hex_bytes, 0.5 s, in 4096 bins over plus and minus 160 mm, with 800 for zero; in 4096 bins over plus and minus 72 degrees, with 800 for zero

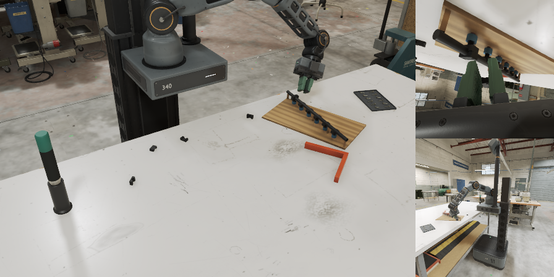R 348 667 1292, -27 74 -62, 94 33 -2, 13. Base. Camera 732, 0 57 82, 100 1 0

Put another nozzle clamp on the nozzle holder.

74786A85B8B3952B51FFD800800800
